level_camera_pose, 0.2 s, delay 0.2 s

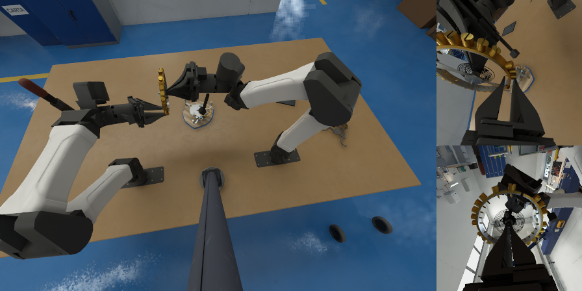R -160 372 344, -97 -18 -16, 15 7 -99, 3. L -182 416 302, 77 42 48, -4 78 -62, 17. Camera 621, 0 92 39, 100 0 0
R460593336403482484515507401003 L454604326577542548496578438017

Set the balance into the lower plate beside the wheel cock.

R460593336403482484515507401000 L453604324577542547495578438017
